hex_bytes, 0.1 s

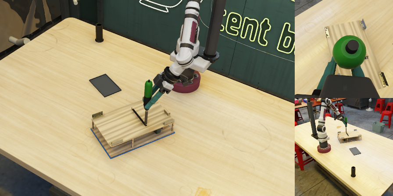R 58 1106 1224, -54 84 -11, -20 0 98, 30. Camera 1301, 4 66 75, 100 -5 0

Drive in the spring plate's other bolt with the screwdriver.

7F7800810800800800FFF
